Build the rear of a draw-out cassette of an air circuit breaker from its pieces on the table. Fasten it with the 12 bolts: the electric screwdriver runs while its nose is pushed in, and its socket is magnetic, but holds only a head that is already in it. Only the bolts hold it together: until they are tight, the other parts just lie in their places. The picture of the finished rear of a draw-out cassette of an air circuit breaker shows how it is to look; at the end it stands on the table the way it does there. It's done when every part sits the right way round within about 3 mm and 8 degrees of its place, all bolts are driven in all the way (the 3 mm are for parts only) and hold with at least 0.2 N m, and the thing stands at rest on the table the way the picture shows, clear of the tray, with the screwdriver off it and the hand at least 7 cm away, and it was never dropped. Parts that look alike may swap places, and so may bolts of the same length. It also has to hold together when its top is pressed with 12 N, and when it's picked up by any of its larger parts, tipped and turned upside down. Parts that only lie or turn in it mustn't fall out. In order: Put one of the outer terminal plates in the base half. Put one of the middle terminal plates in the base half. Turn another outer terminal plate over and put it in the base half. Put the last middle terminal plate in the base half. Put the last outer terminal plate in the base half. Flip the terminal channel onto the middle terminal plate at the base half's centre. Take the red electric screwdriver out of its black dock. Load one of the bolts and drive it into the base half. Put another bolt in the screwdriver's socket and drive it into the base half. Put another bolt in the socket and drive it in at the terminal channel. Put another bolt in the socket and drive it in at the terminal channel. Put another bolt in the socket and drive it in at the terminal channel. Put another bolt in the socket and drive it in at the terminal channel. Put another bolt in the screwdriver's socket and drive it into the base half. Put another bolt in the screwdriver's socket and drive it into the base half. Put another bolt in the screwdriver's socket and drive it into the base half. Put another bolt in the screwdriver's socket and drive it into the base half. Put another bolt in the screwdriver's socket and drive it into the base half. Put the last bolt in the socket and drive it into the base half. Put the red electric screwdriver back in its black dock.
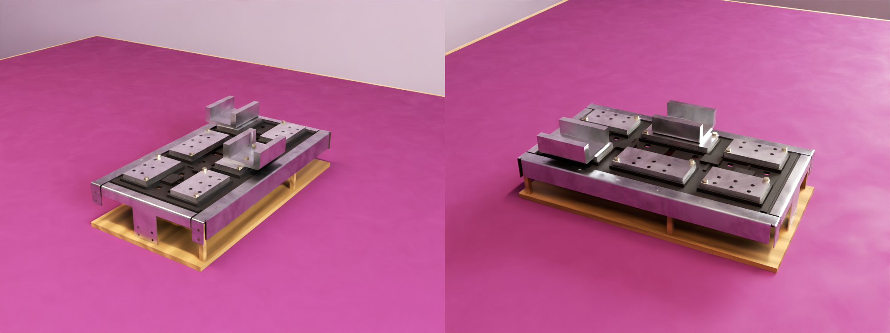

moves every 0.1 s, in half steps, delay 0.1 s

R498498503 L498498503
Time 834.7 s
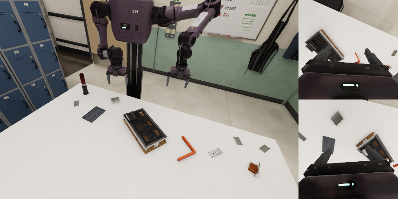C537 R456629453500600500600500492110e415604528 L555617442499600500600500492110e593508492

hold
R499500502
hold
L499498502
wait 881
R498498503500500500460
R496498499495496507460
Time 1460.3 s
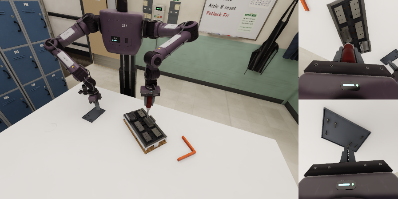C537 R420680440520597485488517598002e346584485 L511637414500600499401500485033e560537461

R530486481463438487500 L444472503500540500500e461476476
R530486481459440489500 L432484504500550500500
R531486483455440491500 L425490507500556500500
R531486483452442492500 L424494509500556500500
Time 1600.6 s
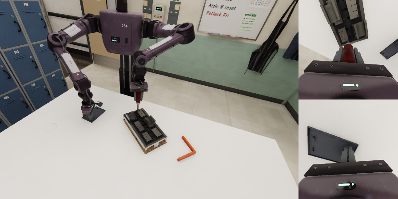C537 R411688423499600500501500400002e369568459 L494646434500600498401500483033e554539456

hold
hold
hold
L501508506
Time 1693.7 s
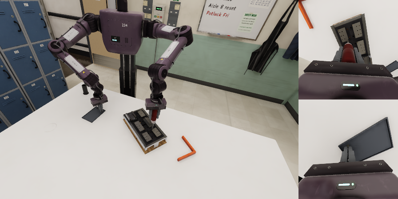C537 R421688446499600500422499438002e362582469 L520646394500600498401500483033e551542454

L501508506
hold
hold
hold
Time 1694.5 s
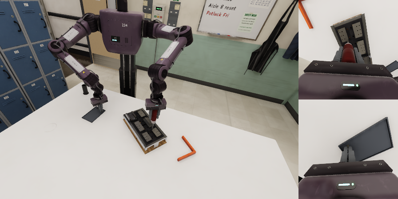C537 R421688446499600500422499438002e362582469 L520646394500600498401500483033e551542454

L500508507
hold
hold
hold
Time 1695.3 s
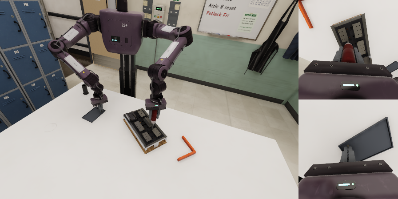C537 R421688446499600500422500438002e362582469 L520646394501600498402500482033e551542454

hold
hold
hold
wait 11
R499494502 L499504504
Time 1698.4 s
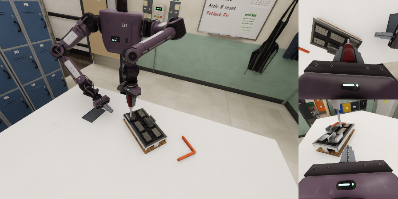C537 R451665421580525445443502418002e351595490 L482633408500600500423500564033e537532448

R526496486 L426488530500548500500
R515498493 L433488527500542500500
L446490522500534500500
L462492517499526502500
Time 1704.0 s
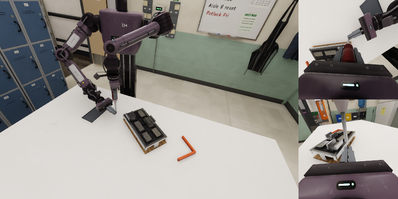C537 R457664417581517444443500418002e357599489 L458630417500600499465500594033e520528445

L494508501
L497506501
L501504503
L502502504
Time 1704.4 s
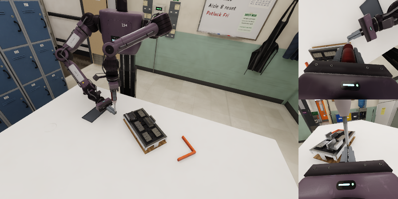C537 R457664417581517444443500418002e357599489 L457632417500600500465500594033e519529445

hold
L502500501500498500500
L502500501500482500500
R502498501 L502498501500464500500
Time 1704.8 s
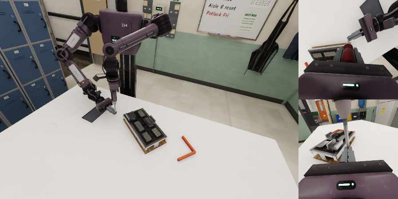C537 R457664417581517444443500418002e357599489 L457633417500600500465500594033e519530445

R502496501 L503498502500454500500
L504498505499448502500
L503498507500446500500
L501498506500448500500e497510498
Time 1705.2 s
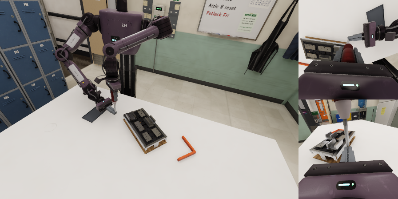C537 R457664417581517444443500418002e357599489 L457633417499600499436500577033e520533444

L499498504500448500500
L499498504500446500500
L498500503503446499500
L499500502502446501500
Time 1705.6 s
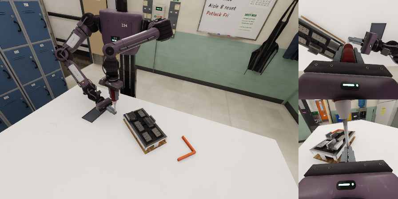C537 R457664417581517444443500418002e357599489 L457633417500600498410501544033e521535444

L502500501502444501500e496506499
Re506500492 L502498501502440501500e493494500
L501496503500434500500
L501496503500430500500e497504498
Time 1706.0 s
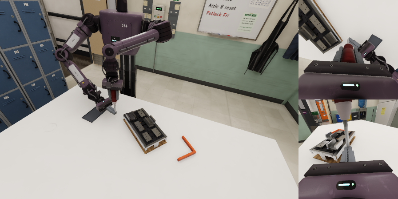C537 R457664417581517444443500418001e356599488 L457633417500600500400500501033e520536443

L502500504500428500500e496498499
L502498504500428500500
L502498504500432500500e497504501
L501498503500438500500e494494501
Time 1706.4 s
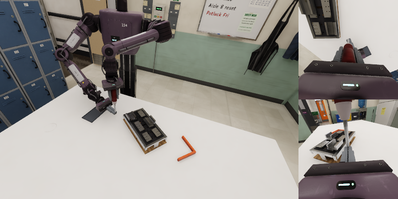C537 R457664417581517444443500418002e357598488 L457633417501600500414501448033e520537443

L502498504500446500500
L502496504500456500500
L502498504502474501500
L502500501502488501500
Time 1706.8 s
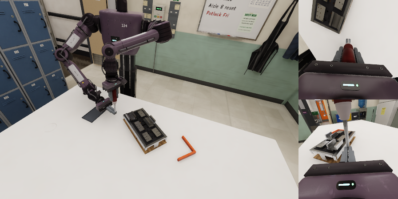C537 R457664417581517444443500418002e357599488 L457633417501600499443500418033e521537443

hold
L501498503
hold
hold
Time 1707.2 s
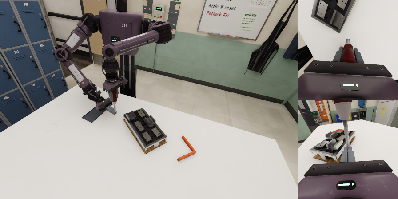C537 R457664417581517444443500418001e357599488 L457634417500600500448500415033e521538443

hold
L502498504500500500500
hold
hold
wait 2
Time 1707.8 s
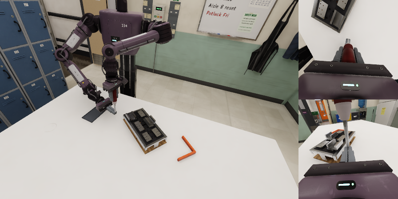C537 R457664417581517444443500418001e357599488 L457634417500600500447500415033e521538443

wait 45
R502500501500500500514
R502500501500500500508
hold
hold
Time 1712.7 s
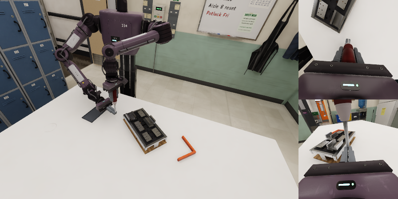C537 R457664417581516444443500418002e357599488 L457634417500600500447500415033e521538443

hold
hold
R497498505
R484494513
R471494524506500499500 L503494499500502500500
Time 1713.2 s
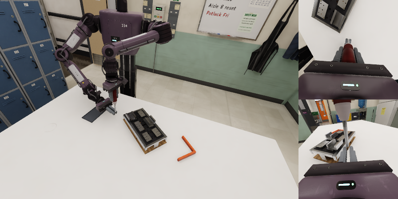C537 R457664417581517444443500418008e356599488 L457634417500600500447500415033e521538443

R464500531523504499500 L511486495500506500500
R463508533542508499500 L523480487500512500500
R466514532555514501500 L544488474500522500500
R470518530565518501500 L562496462500530500500e526486508
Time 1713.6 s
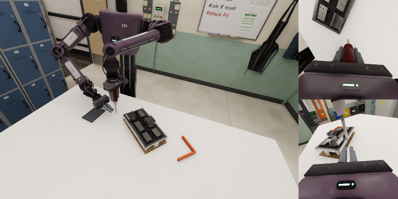C537 R449664423579526445440515421008e348594492 L459632415501600500443501418033e523537444

R471520529567524502500 L575500454499536502500
R471520529564528502500 L581502449499538502500
R469520532563532504500 L582502447498540499500
R466520532562536506500e491476496 L582502447498542499500
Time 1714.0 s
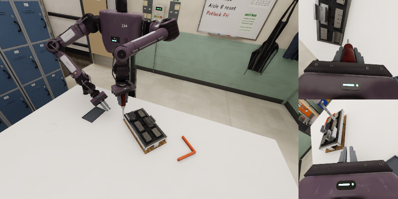C537 R442669429569553451428548450008e341587496 L475632405500600500424500436033e530534446

R466518532560538507500 L582502447498542499500
R466518532558542508500 L581502449500542500500
R467518531554546510500 L578502454500538500500e507514500
R469518532551548513500 L566506460497534501500e507526497
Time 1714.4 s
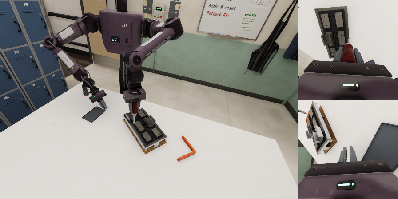C537 R434673436553576462418557498008e339583495 L493634392500600500407500463033e534533447

R467516533548552516500 L549516471498526499500
R466514532544554518500 L531522483498516499500
R465516534542556519500 L513520495500508500500
R465516534539556522500 L506516502500502500500
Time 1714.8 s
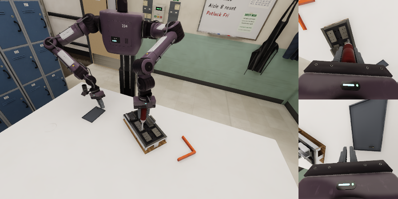C537 R426677443531592477422539549008e341585492 L504637385500600499402500483033e536537447

R469514532533554523500e538514465
R471512529526548522500 Le495510497
R479508524521540519500
R484506520516532516500 L499498504
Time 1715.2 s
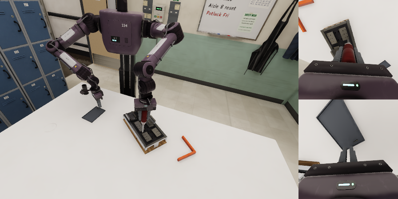C537 R419680449509599492446512583008e348588486 L505640384500600499401500484033e536539447

R488504514509520511500
R493502510505512506500
hold
hold
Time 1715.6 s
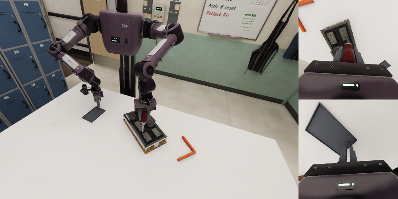C537 R416681452500600500461500592008e352590484 L505640384500600499401500483033e536539447

R501500503
hold
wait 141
R501502503500500500492 L501498503
R501512503500502500500 L499500502
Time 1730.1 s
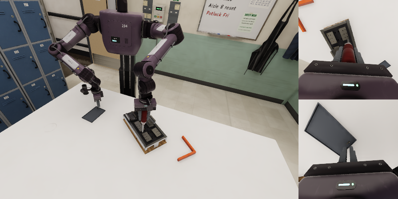C537 R416681452500600500461500592008e352590483 L505640384500600499401500484033e536539447

R501520503 L497504501
R499520502500502500500 L499504502
R499516502 L501504503
R499510502 L501502503
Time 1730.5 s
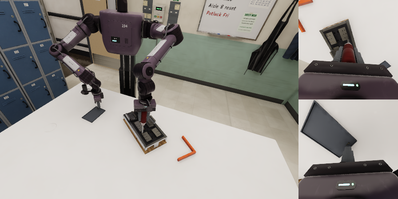C537 R416685452500600500462500593000e353592484 L504641384500600500401500484033e535540446

R499506502 L501500503
R496502499
R491500499
R491498499 L501498503
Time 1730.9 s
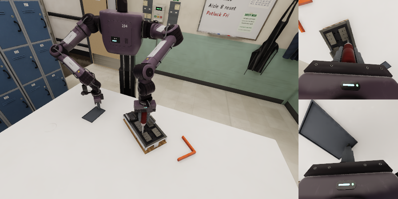C537 R416687452500600500462500593000e353592484 L505642384500600499401500484033e535541446

R491498499
R491498499
R491500499 L499496504
R491500499 L498496503
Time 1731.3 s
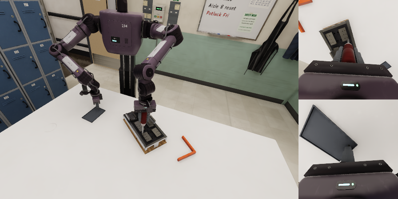C537 R413687451500600500462500593000e352591485 L505643384500600499401500484033e535541446

R491498499 L499496502
R491498499
R494498498 L503498502
L502498504
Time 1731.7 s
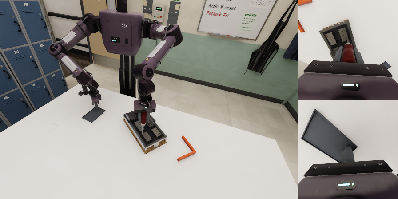C537 R412687451500600500462500593000e351591485 L505643384500600499401500483033e535541446

R502494504500502500514 L501498506
R502488504500504500509 L499498504
R501486503499510502500
R502486501500522500500 L498498503
